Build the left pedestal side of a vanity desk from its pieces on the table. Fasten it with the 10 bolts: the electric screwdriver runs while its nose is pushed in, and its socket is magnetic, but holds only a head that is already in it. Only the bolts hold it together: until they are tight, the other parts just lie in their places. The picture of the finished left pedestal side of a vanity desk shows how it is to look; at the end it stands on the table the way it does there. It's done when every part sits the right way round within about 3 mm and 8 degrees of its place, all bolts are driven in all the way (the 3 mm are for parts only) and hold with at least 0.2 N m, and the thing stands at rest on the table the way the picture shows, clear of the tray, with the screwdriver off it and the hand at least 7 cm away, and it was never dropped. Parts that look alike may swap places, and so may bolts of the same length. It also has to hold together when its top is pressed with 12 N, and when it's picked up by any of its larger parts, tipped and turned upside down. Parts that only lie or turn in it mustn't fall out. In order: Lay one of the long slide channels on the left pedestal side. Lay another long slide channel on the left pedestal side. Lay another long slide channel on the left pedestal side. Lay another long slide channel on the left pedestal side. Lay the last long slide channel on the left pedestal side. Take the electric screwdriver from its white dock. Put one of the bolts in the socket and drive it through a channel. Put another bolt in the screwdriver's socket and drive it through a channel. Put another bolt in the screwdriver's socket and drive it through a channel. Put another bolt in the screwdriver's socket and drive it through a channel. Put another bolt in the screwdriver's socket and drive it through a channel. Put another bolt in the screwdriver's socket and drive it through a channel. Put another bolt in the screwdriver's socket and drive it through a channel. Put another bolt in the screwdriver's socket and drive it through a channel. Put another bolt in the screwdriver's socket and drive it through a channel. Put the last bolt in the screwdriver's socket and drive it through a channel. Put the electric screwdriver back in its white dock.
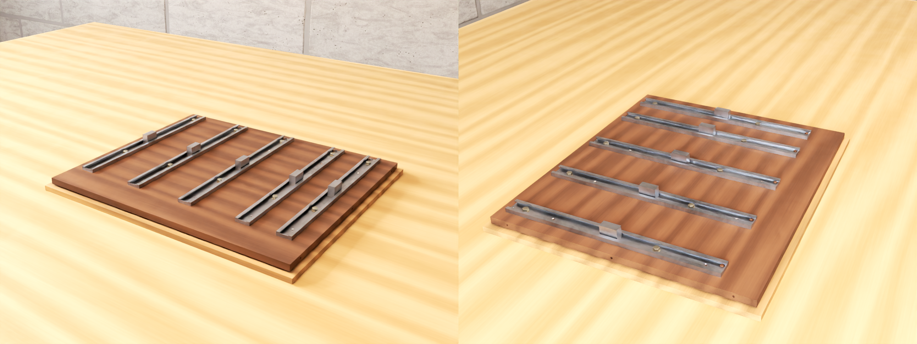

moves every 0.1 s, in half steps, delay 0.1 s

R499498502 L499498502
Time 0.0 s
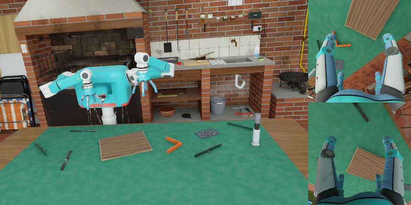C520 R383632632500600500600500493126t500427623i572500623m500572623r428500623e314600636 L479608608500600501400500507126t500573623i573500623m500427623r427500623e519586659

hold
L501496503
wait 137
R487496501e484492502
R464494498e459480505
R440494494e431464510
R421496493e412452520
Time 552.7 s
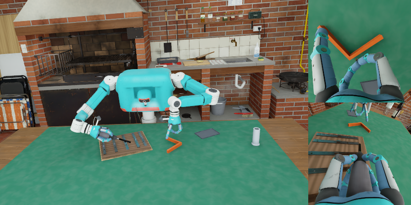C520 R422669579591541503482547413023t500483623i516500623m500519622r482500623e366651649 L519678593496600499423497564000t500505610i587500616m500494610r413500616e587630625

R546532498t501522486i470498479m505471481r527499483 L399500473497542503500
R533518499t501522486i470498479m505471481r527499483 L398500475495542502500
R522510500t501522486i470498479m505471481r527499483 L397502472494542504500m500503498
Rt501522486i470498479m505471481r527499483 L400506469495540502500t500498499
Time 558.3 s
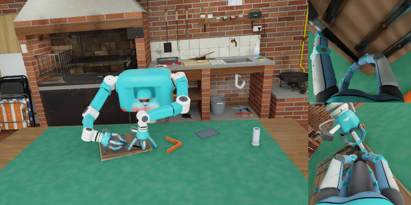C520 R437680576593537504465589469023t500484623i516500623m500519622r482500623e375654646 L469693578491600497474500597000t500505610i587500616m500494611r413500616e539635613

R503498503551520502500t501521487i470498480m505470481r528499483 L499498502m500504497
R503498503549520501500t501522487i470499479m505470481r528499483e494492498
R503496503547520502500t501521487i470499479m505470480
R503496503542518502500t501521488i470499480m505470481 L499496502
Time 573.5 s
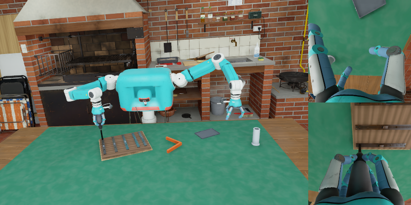C520 R398660614499600500451500413022t500483623i516500623m500519622r482500623e342618659 L625663614500600500432500573060t500537617i596500609m500464617r404500609e615581680

R498508504t501521487i471499480m505470481r527500483
Rt501522487i471499481m505470481
Rt501522487i471499481m505470481
R497510501t501522487i471499481m505470481
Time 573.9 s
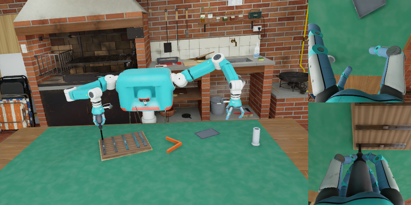C520 R398660614499600500452500412023t500483623i516500623m500519622r482500623e342618659 L625663614500600500432500573060t500537617i596500609m500464617r404500609e615581680

Rt501522487i471499481m505470481
Rt501522487i471499481m505470481
Rt501522487i471499481m505470481e503530499
Rt501522487i471499481m505470481
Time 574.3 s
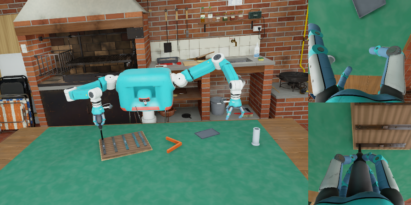C520 R397660614499600500451500413023t500483623i516500623m500519622r482500623e342618659 L625663614500600500432500573060t500537617i596500609m500464617r404500609e615581680

Rt501522487i471499481m505470481r527500484
R498508504t501522487i471499481m505470481
R498508504t501522487i471499481m505470481
Rt501522487i471499481m505470481
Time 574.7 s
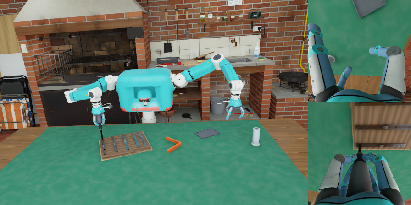C520 R398660614499600500451500413023t500483623i516500623m500519622r482500623e342621659 L625663614500600500432500573060t500537617i596500609m500464617r404500609e615582680

Rt501522487i471499481m505470481
Rt501522487i471499481m505470481
Rt501522487i471499481m505470481
Rt501522487i471499481m505470481
Rt501522487i471499481m505470481
Rt501522487i471499481m505470481
Rt501522487i471499481m505470481
Rt501522487i471499481m505470481
Rt501522487i471499481m505470481
Rt501522487i471499481m505470481
Rt501522487i471499481m505470481
Rt501522487i471499481m505470481
Rt501522487i471499481m505470481
Rt501522487i471499481m505470481
Rt501522487i471499481m505470481
Rt501522487i471499481m505470481
Rt501522487i471499481m505470481
Rt501522487i471499481m505470481
Rt501522487i471499480m505470481
Rt501522487i471499480m505470481
R499504502t501522487i471499480m505470481 L485498494
R499498502t501522487i471499481m505470481e498492499 L460498486
R499490502t501522487i471499481m505470481e497476501 L432496476
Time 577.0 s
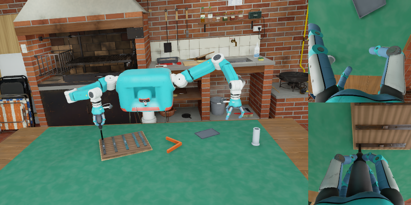C520 R397660614499600500451500413023t500483623i516500623m500519622r482500623e343621659 L624663614500600500432500573060t500537617i596500609m500464617r404500609e615582680

R499478502t501522487i471499481m505470481 L408496470
R499462502t501522487i470499480m505470481e498470499 L399496467
R500444504t501522487i469499479m505470481e498454499 L398498468
R498434504t501522487i469499479m505470481e499446502 L403496468
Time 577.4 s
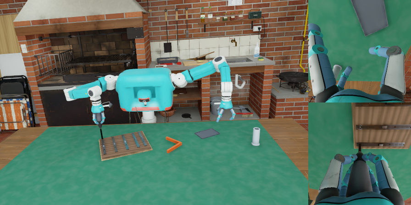C520 R397657615499600501451501413023t500483623i516500623m500519622r482500623e342615659 L609663609501600500432500573060t500537617i596500609m500464617r404500609e617587676

R499430502t501522486i470499479m505470481 L410492471
R499442502t501522487i470499480m505470481e502454501 L426494476
R502458501t501522487i470499480m505470481 L448498480e497542466
R502472501t501522486i470499479m505470481e502478501 L472496488
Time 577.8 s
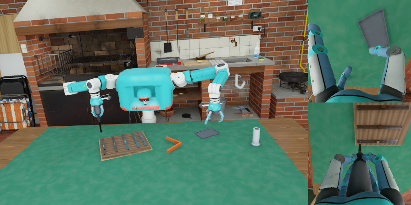C520 R397644615499600501451500413023t500483623i516500623m500519622r482500623e342605659 L589663602501600500432500573060t500537617i596500609m500464617r404500609e618597666

R501486503t501522487i470499479m505470481 L488498497
Rt501522486i470499479m505470481
Rt501522486i470499479m505470481
Rt501522486i470499479m505470481
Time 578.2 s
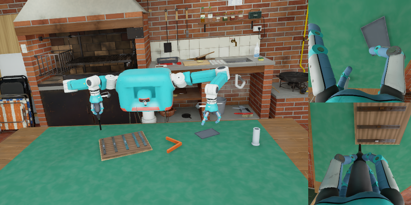C520 R397640615499600501451500413023t500483623i516500623m500519622r482500623e343602659 L583663600500600500432500573060t500537617i596500609m500464617r404500609e617601663

Rt501522486i470499479m505470481
Rt501522487i470499479m505470481
Rt501522487i470499479m505470481
Rt501522487i470499479m505470481
Rt501522487i470499479m505470481
Rt501522487i470499479m505470481
Rt501522487i470499479m505470481
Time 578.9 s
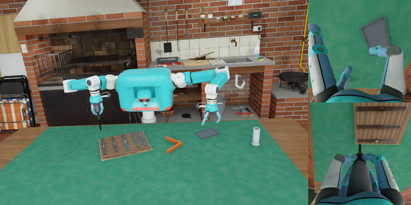C520 R397640615499600501451501413023t500483623i516500623m500519622r482500623e343602659 L583663600500600500432500573060t500537617i596500609m500464617r404500609e617601663

Rt501522486i470499479m505470481
Rt501522486i470499479m505470481
Rt501522486i470499479m505470481
Rt501522487i470499479m505470481
Rt501522487i470499479m505470481
Rt501522487i470499479m505470481
Rt501522487i470499479m505470481
Rt501522486i470499479m505470481
Rt501522486i470499479m505470481
Rt501522486i470499479m505470481
Rt501522487i470499479m505470481
Rt501522487i470499479m505470481
Rt501522487i470499479m505470481
Rt501522486i470499479m505470481
Rt501522486i470499479m505470481
Rt501522486i470499479m505470481
Rt501522487i470499479m505470481
Rt501522487i470499479m505470481
Rt501522486i470499479m505470481
Rt501522486i470499479m505471481
Rt501522486i470499479m505471481
Rt501522486i470499479m505470481
Rt501522486i470499479m505470481
Rt501522486i470499479m505470481
Rt501522486i470499479m505471481
Rt501522486i470499479m505471481
Rt501522486i470499479m505470481
Rt501522486i470499479m505470481
Rt501522487i470499479m505470481
Rt501522487i470499479m505471481
Rt501522486i470499479m505471481
Rt501522486i470499479m505471481
Rt501522486i470499479m505471481
Rt501522486i470499479m505470481
Rt501522486i470499479m505470481
Rt501522486i470499479m505471481
Rt501522487i470499479m505471481
Rt501522487i470499479m505471481
Rt501522486i470499479m505471481
Rt501522486i470499479m505471481
Rt501522486i470499479m505471481
Rt501522486i470499479m505471481 B500500499
R496494505t501522486i470499479m505471481 L496496498 B498500493
R488494512500504500500t501522486i470499479m505471481 L487496490500502500500 B496500483
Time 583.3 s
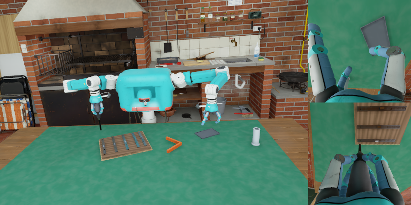C520 R397640615499600501451501413023t500483623i516500623m500519622r482500623e343602659 L583663599500600500432500573060t500537617i596500609m500464617r404500609e617601663

R480494522500506500500t501522486i470499479m505471481 L474496480498506499500 B494500472
R473496528500508500500t501522487i470499479m505471481 L466496473498510499500 B491499462
R471498529500508500500t501522487i470499479m505471481 L462498471500510500500 B489498453
R471496529500508500500t501522486i470499479m505471481 L460498477500508500500 B488497445
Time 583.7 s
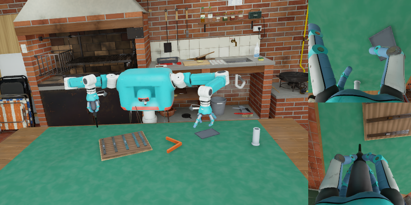C520 R387640630499600502440501420023t500483623i516500623m500519622r482500623e338601676 L569663589500600500443501582060t500537617i596500609m500464617r404500609e613605650

R472494530500508500500t501522486i470499479m505471481 L457496478500508500500 B486496435
R474494530500508500500t501522487i470499479m505471481 L456496480500508500500 B485494427
R475496533500508500500t501522487i469499479m505471481 L457498484500508500500 B483493418
R475496535500508500500t501522487i470499479m505471481 L454498485500508500500 B482491408
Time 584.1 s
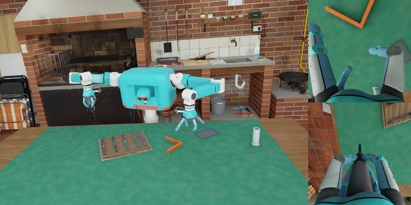C520 R373640657499600502424501435023t500483623i516500623m500519622r482500623e335600711 L542663578500600500462500592060t500537617i596500609m500464617r404500609e600611628

R477494540500510500500t501522486i470499479m505471481 L450496490500508500500 B482490398
R479494539500510500500t501522486i470499479m505471481 L451496493500508500500e464508472 B482488393
R485496531500506500500t501522487i470499479m505471481e508482542 L460498496498506499500 B483486392
R491494522t501522487i470499479m505471481 L475496503499504502500 B484484392
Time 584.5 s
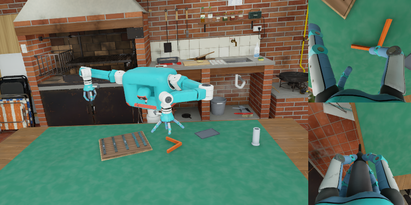C520 R365641697500600502409501459023t500483623i516500623m500519622r482500623e344598758 L506663574501600500488500599060t500537617i596500609m500464617r404500609e576614606

R494492508t501522487i469499479m505471481 L491494507499502502500 B486482397
R496500500t501522486i469499479m505471481 L501502507500500500500 B486480399
R495496496t501522486i470499479m505471481 L507498505500498500500 B487479403
R497494492500496500500t501522486i470499479m505471481 L513496505500496500500 B488477410
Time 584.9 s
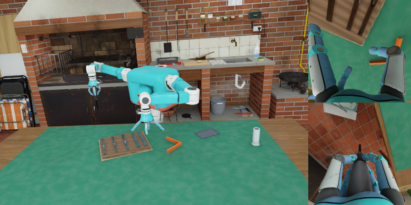C520 R367640729500600502402501480023t500483623i516500623m500519622r482500623e363595796 L477663578500600500511500599060t500537617i596500609m500464617r404500609e551614592

R498494484500494500500t501522486i470499479m505471481 L523496503500494500500 B490475420
R495496476500494500500t501522487i469499479m505471481 L532498500500494500500 B492473428
R493496471500492500500t501522487i469499479m505471481 L538498498500492500500 B493472441
R492496462500490500500t501522487i470499479m505471481 L548498494500490500500 B495470458
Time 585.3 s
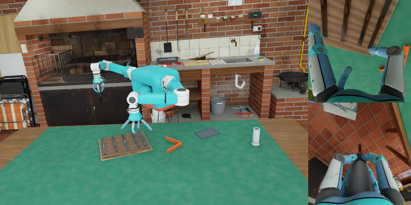C520 R371640747501600501400501492023t500483623i516500623m500519622r482500623e380597816 L461663584500600499524500597060t500537617i596500609m500464617r404500609e535613585

R494494452500488500500t501522486i470499479m505471481 L560498490500488500500 B497469469
R493496454500488500500t501522486i469499479m505471481 L560496492500488500500 B497468486
R491498444500486500500t501522486i469499478m505471481 L567496489500486500500 B492467505
R498492443499486502500t501522486i469499479m505471481 L577496491502486501500 B481467512
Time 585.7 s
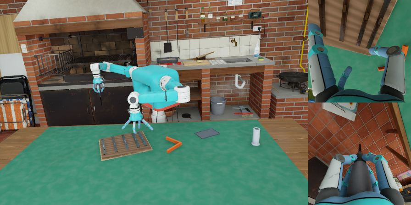C520 R370641743501600502401502488023t500483623i516500623m500519622r482500623e381600816 L467663583501600499519501598060t500537617i596500609m500464617r404500609e537608584

R505490461501490503500t501522486i470499479m505471481 L559496499501490503500 B469469507
R508494482499496502500t501522486i470499479m505471481 L532494500 B460471511
R508496482499496502500t501522487i470499479m505471481 L524496495500496500500 B451473519
R510496472500494500500t501522487i469499479m505471481 L532498490500494500500 B444475527
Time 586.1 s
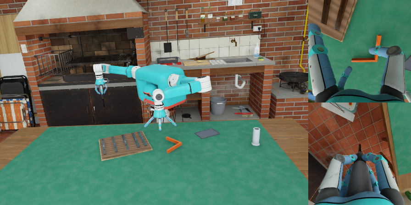C520 R382640731500600502404501471023t500483623i516500623m500519622r482500623e379601801 L505663590500600500502500600060t500537617i596500609m500464617r404500609e571600602

R514494467500494500500t501522487i469499479m505471481 L542496494500494500500 B437477533
R517494470t501522486i469499479m505471481 L541494495500496500500 B433480535
R516496476499496502500t501522486i470499479m505471481 L533496494498496499500 B432483536
R515496480t501522486i470499479m505471481 L523498492 B433486537
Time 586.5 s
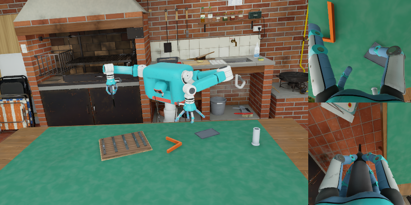C520 R407640724500600502412501453023t500483623i516500623m500519622r482500623e388602792 L556663611500600500482500598060t500537617i596500609m500464617r404500609e614595638

R511496483498498499500t501522487i469499479m505471481r528500483 L520498493500498500500 B434488539
R511494494t501522487i469499479m505471481 L513496495 B440492533
R504496500500502500500t501522487i469499479m505471481 L499496491500502500500 B446495529
R501496503t501522487i470499479m505471481 L490498487 B454496525
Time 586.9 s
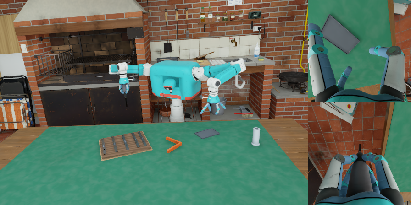C520 R433640725499600501421500438023t500483623i516500623m500519622r482500623e401603788 L598663639500600499465501594060t500537617i596500609m500464617r404500609e650592679

R498496510501504498500t501522487i470499479m505471481 L486496488501504498500 B463497518
R493496517501506498500t501522487i470499479m505471481 L479496487501506498500 B474499510
R486498518500506500500t501522487i469499479m505471481 L470500483500506500500 B485499502
R486498518500506500500t501522486i469499478m505471481 L467500480500506500500 B495499500
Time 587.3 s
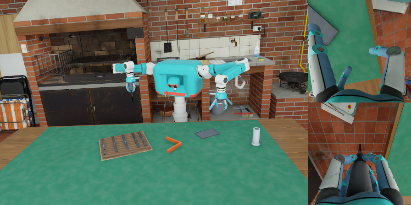C520 R444640733500600501424501435023t500483623i516500623m500519622r482500623e409602792 L612662653500600500462500592060t500537617i596500609m500464617r404500609e665596700

R492496514t501522487i469499479m505471481 L479498489 B501499502
R499496502t501522487i470499479m505471481 L498496499 B503499511
R509494489500496500500t501522487i470499479m505471481 L521496511500496500500 B505499521
R516494476500494500500t501522487i469499479m505471481 L536496517500494500500 B507500532
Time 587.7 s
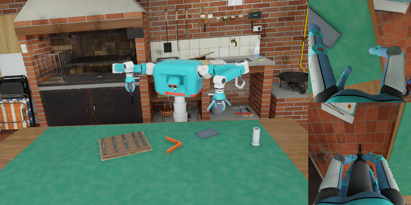C520 R443640733500600501423501436023t500483623i516500623m500519622r482500623e408602796 L611663652500600500463500593060t500537617i596500609m500464617r404500609e664599698

R519496469500492500500t501522487i469499479m505471481 L542498520500492500500 B509501540
R520496472500492500500t501522487i469499479m505471481 L540498519500492500500 B511502545
R519496475500494500500t501522487i470499479m505471481 L532498518500494500500 B512503551
R519496480500494500500t501522487i470499479m505471481 L530498517500494500500 B513504556
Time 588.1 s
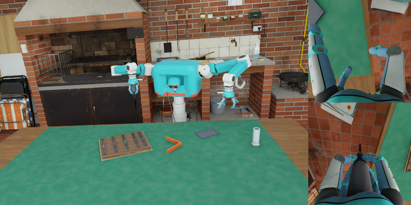C520 R450640716500600502433501426023t500483623i516500623m500519622r482500623e409603773 L628663659501600500450501587060t500537617i596500609m500464617r404500609e673592714

R520496482499494502500t501522487i469499479m505471481 L529496514500494500500 B514506559
R518496488t501522487i469499479m505471481 L524496510 B515508560
R516494492500498500500t501522487i469499479m505471481 L517498507500498500500 B516510561
R512494496t501522487i469499479m505471481 L512498503 B517513558
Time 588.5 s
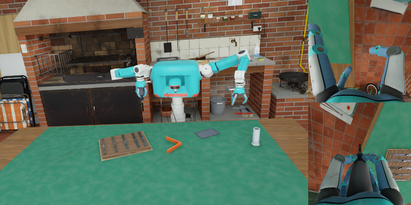C520 R467640690499600501452500412022t500483623i516500623m500519622r482500623e415603736 L653663677501600500431501573060t500537617i596500609m500464617r404500609e681587740

R508496501t501522487i470499479m505471481 L508498497 B518515556
R506496502t501522487i470499479m505471481 L506496496 B518517558
R511496500t501522487i469499479m505470481 L511498500 B518520560
R515494500t501522487i469499479m505470481 L515498506 B519522561
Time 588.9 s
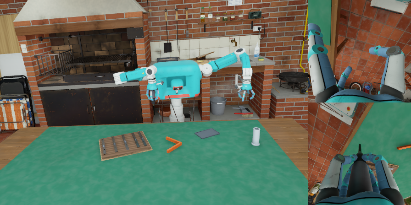C520 R493640664499600501477501403022t500484623i516500623m500519622r482500623e428603698 L676663700501600500414501552060t500537617i596500609m500464617r404500609e684586765

R515496500t501522487i469499479m505470481 L514498508 B519525562
R514496502500498500500t501522487i470499479m505471481 L511496509 B519527563
R513494505t501522487i470499479m505470481 L511496509 B519530562
R510494506t501522487i469499479m505470481 L510496506 B521533560
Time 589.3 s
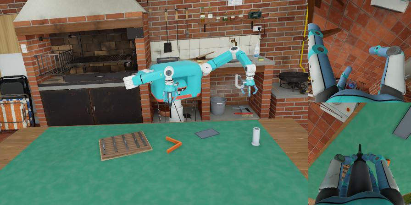C520 R524640647498600501503501400022t500484623i516500623m500519622r482500623e452603662 L692663728501600500404501529060t500537617i596500609m500464617r404500609e680585792

R508496506t501521487i469499479m505470481 L511498500 B523535559
R507496503t501521487i469499479m505470481 L509498499 B524536560
R505494504t501521487i469499479m505470481 L508498501 B523538558
R500494506498502499500t501521487i470499479m505470481 L507498499 B522540552
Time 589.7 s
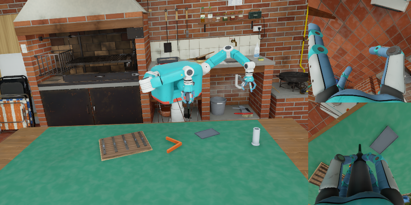C520 R556640638498600501526501403022t500484623i516500623m500519622r482500623e482603635 L700663756501600500400501505060t500537617i596500609m500464617r404500609e672585815

R495496507498504499500t501521487i469499479m505470481 L506498490500502500500 B522542547
R494496504500504500500t501521487i469499479m505470481 L509496484500504500500 B520544544
R492496503500504500500t501521487i469499479m505470481 L511496485500504500500 B518545540
R488494504500504500500t501521487i469499479m505470481 L508496486500504500500 B516547532
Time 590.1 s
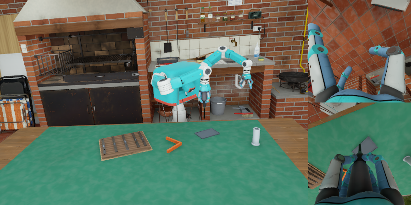C520 R582640636498600500543501410022t500484623i516500623m500519622r482500623e512603616 L703663778500600501401500487060t500537617i596500609m500464617r404500609e662587831

R485494500500506500500t501521487i469499479m505470481 L510498480500506500500 B514549526
R484496498500506500500t501521487i469499479m505470481 L514498478500506500500 B512550520
R483496499500506500500t501521487i469499479m505470481 L514496478500506500500 B511551514
R483496499500506500500t501521487i469499479m505470481 L512496477500506500500 B509553507
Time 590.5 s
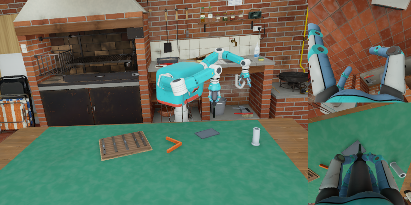C520 R598640635498600500551500414022t500484623i516500623m500519622r482500623e533603606 L704663789500600501403500477060t500537617i596500609m500464617r404500609e656592840

R482496497500506500500t501521487i469499479m505470481 L511496474500506500500 B506554501
R478494495500506500500t501521487i469499479m505470481 L509496473500506500500 B503554494
R474492496501506498500t501521487i469499479m505470481 L509496473498506499500 B502555486
R474496496500506500500t501521487i469499479m505470481 L510498472501506498500 B504555481
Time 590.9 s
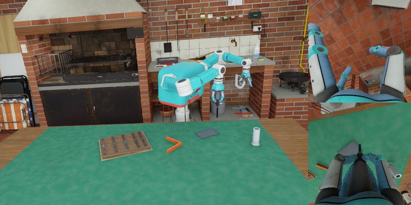C520 R602640635498600500552501415022t500484623i516500623m500519622r482500623e541603601 L706663789500600500403500477060t500537617i596500609m500464617r404500609e657597841

R476496494500506500500t501521487i469499479m505470481 L510498472501506498500 B512555472
R472496488500508500500t501521487i469499479m505470481 L512498460500508500500 B524554455
R460498481500512500500t501521487i469499479m505470481 L517498438500512500500 B536552437
R448500478502514501500t501521487i469499479m505470481 L516498420500514500500 B545550422
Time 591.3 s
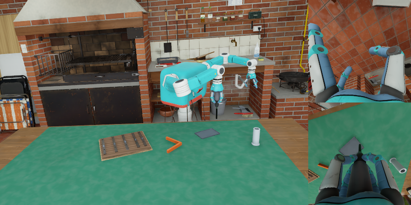C520 R598640627499600500544500410022t500484623i516500623m500519622r482500623e537602596 L717663771501600500401501486060t500537617i596500609m500464617r404500609e669603832

R447496482502512501500t501521487i469499479m505470481 L511498422500512500500 B552547412
R453494487500510500500t501521487m505470481 L503496436500510500500 B557543408
R465496490500508500500t501521487m505470481 L495498455500508500500 B559540408
R474496494t501521487m505470481 L490498472 B559536409
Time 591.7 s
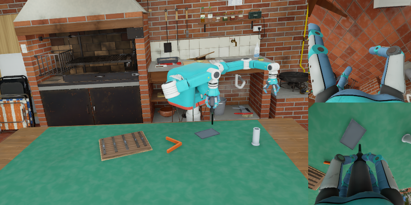C520 R586640605499600500519501402022t500484622i516500623m500519622r482500623e519601589 L738663714500600500401500512060t500537617i596500609m500464617r404500609e706611787

R483496493t501521487m505470481e482490506 L488496488 B555533414
R495494491499498502500t501521487m505470481 L488496504500498500500 B549530421
R504494491499496502500t501521487m505470481 L487496521500496500500 B539528433
R514494493500492500500t501521487m505470481r528500482 L490496539500492500500 B527526446
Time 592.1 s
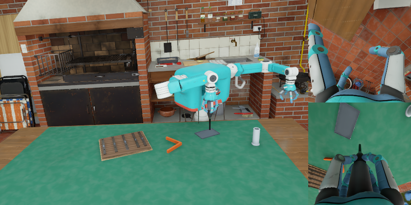C520 R579640588498600501503501400022t500484622i516500623m500519622r482500623e508600585 L746663670500600500404500528060t500537617i596500609m500464617r404500609e731612745

R522492494498488499500t501521487m505470481 L493494553498490499500 B515525459
R528494494498488499500t501521487m505470481 L498494558498488499500
R533494494498490499500t501521487m505470481 L501496555500490500500
R542496492500488500500t501521487m505470481 L505498561500488500500
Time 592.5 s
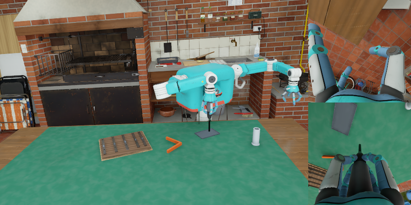C520 R577640583498600501502501400022t500484622i516500623m500519622r482500623e507601586 L746662664501600500404501528060t500537617i596500609m500464617r404500609e737607736

R541496495500488500500t501521488m505470481 L506498559500488500500
R524496499t501521488m505470481 L503496540
R512496498t501521488m505470481 L500496520500498500500
R506496500500498500500t501521487i469500478m505470481 L501498509500498500500
